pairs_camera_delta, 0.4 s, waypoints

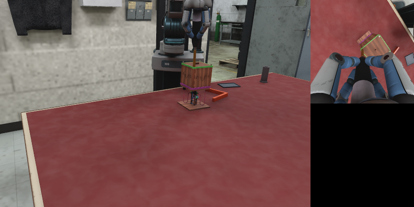R 160 -278 947, 2 88 47, 86 -25 44, 25, tips 0 -20 156, 22 0 157, 0 24 157, -22 0 157. Base. Camera 1169, 2 -93 -36

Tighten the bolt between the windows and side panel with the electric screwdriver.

position x=+0 y=-1 z=+0 rotation rx=+0.1 ry=+0.0 rz=-0.1 grip=-15 thumb thumb_x=+0 thumb_y=+25 thumb_z=-15 index index_x=-38 index_y=+0 index_z=-26 middle middle_x=+0 middle_y=-40 middle_z=-27 ring ring_x=+37 ring_y=+0 ring_z=-25 | base forward=+0 left=+0 turn_left=+0.0
